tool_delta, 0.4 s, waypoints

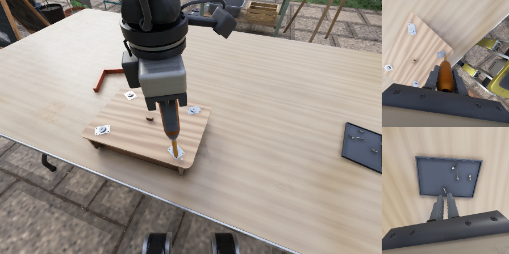R 536 394 243, 0 100 0, 29 0 96, 10. L -36 220 197, 1 100 0, 18 0 -98, 30. Base. Head 0 52. Camera 434, 0 79 62, 100 0 0

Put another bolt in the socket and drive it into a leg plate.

R500500500 L500501502500500500470 B500500500 E499500
